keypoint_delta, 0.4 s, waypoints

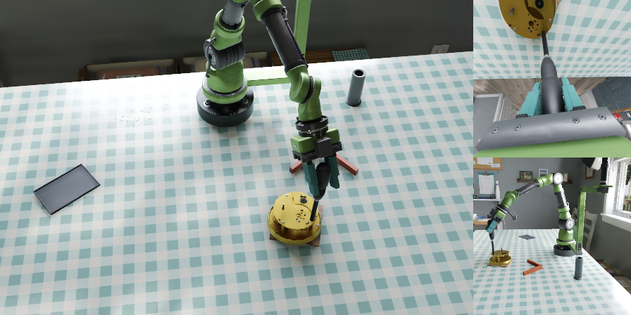R 187 996 766, 22 82 -53, 92 0 39, 39. Camera 1974, 0 76 65, 100 0 0

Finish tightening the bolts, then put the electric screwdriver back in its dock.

R500507500509500504491500496
